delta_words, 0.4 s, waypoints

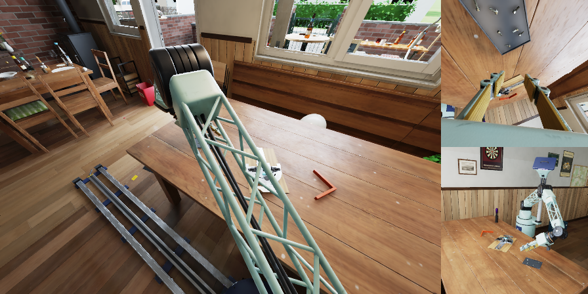R -33 592 673, 76 65 -10, 44 -40 80, 60. Base. Head 32 45. Camera 1444, 0 71 71, 100 0 0

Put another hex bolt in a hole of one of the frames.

R left 66 down 24 away 18 tipnear 20 ccw 18 tipright 13 B500500500 E500500
